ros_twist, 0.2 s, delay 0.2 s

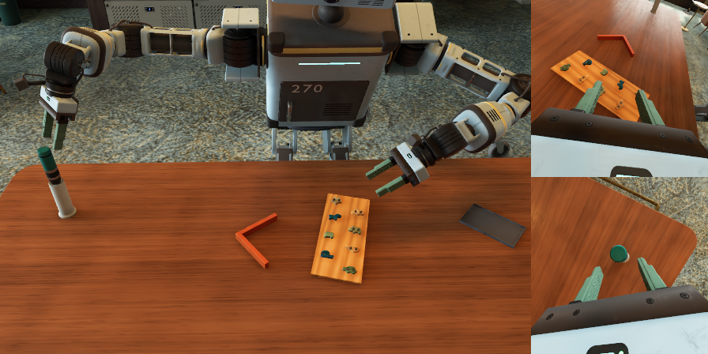R 373 -725 243, 26 -32 -91, -77 -64 0, 63. L 433 107 131, 15 -83 -53, -98 -18 0, 60. Base. Camera 1350 -199 893, -78 1 -63, 2 100 0

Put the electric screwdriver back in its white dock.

finished: true
